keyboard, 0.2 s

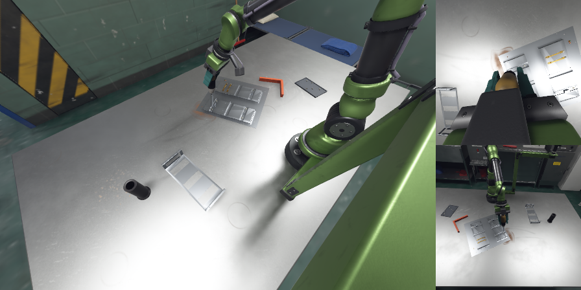R -31 361 535, -35 91 22, 54 1 84, 37. Camera 531, 0 85 52, 100 0 0

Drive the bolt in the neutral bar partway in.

> d3 r2 w8 e1 x10
